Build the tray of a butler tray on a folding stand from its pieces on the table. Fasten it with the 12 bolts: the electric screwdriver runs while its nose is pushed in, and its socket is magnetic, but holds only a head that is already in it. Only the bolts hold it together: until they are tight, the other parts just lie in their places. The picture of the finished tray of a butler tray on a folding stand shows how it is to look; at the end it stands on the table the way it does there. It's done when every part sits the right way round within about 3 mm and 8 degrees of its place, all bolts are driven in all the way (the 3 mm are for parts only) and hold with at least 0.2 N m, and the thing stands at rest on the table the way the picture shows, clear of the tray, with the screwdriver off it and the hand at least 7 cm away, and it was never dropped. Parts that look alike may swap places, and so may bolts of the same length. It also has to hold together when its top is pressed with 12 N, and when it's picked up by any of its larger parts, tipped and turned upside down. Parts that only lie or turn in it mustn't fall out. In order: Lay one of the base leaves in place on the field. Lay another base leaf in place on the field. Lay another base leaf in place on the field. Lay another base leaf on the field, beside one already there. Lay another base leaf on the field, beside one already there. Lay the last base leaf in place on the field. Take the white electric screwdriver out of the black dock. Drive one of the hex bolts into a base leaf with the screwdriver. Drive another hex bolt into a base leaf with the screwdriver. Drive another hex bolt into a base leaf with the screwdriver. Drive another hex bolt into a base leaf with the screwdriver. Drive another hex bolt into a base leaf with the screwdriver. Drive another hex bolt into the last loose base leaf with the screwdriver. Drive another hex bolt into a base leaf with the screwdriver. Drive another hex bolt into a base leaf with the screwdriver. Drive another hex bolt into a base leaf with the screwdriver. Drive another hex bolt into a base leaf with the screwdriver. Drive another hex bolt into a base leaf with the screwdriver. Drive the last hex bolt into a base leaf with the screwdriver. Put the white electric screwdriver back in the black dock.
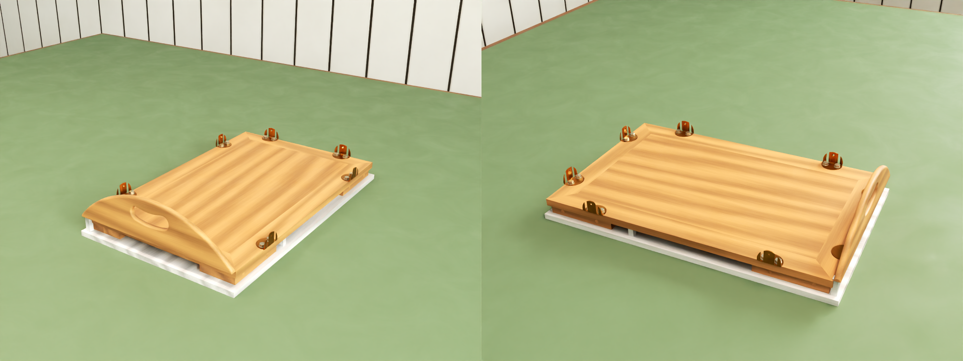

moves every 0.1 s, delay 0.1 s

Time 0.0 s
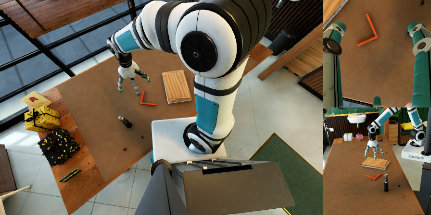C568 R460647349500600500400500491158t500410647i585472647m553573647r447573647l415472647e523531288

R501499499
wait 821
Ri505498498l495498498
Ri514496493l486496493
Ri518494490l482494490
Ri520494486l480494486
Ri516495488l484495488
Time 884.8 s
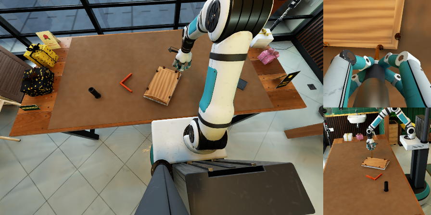C568 R536670394494600497597506525020t500479643i517494641m510512640r490513641l481493642e543542318

Rt499519488
Rt499519488
Rt499519488
Rt499519488
Rt499519488
Rt499519488
Rt499519488
Rt499519488m488483485
Rt499519488
Rt499519488
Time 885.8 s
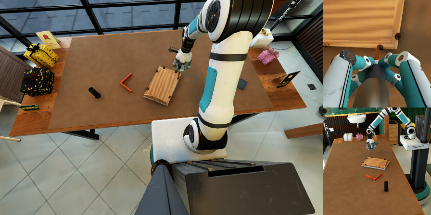C568 R536670394494600497597506525020t500479643i517494641m510512640r490513641l481493642e543542318

Rt499519488
Rt499519488
Rt499519488
Rt499519488
Rt499519488
Rt499519488
R500499499t499519488
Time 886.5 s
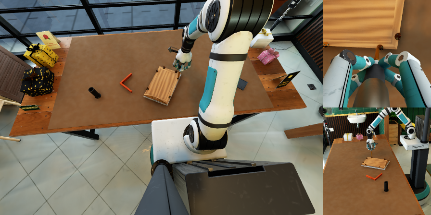C568 R536670394494600497597506525020t500479643i517494641m510512640r490513641l481493642e543542318

R500502499t499519488
R500505499t499519488
R501506499t499519488
R501504500t499519488
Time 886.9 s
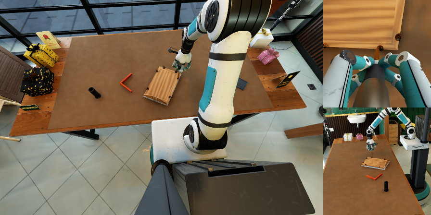C568 R536672394494600497597506525020t500479643i517494641m510512640r490513641l481493642e543543319

R502502500t499519488
R502501499t499519488
R501501499t499519488
Rt499519488
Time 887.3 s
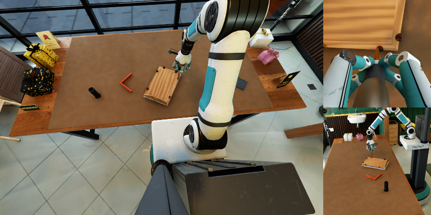C568 R536674395494600497597506525020t500479643i517494641m510512640r490513641l481493642e543543320

R500500499t499519488
Rt499519488
R501499499t499519488
R502499499t499519488
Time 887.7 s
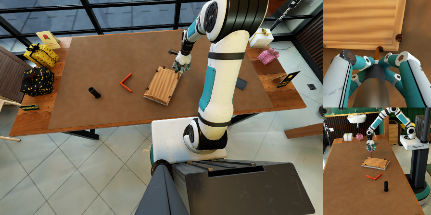C568 R536674395494600497597506525020t500479643i517494641m510512640r490513641l481493642e543544320

R502501499t499519488
R501501499t499519488
Rt499519488
Rt499519488
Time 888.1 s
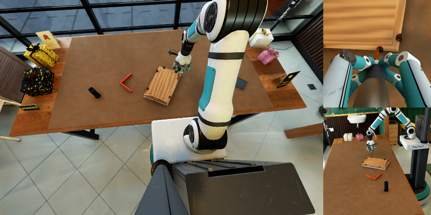C568 R537675395494600497597506525020t500479643i517494641m510512640r490513641l481493642e543544321

Rt499519488
Rt499519488
Rt499519488
Rt499519488
Rt499519488
Rt499519488
Rt499519488
Rt499519488
Rt499519488
Rt499519488
Rt499519488
Rt499519488
Rt499519488
Rt499519488
R501499499t499519488
R501500499t499519488
R501503499t499519488
R500507498t499519488
R500507498t499519488l526504483
